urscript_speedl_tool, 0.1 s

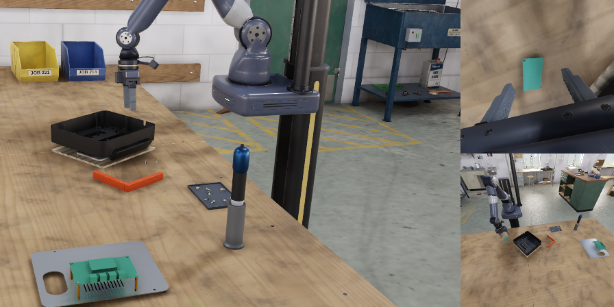R -291 601 2102, 8 98 -16, 35 -18 -92, 76. Base. Camera 664, 3 33 94, 100 -8 0

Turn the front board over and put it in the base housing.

speedl(in_tool([-0.001, 0.010, 0.004, 0.19, 0.09, 1.13]), a=5)
rq_move(78)
set_base([0.000, 0.000, 0.00])
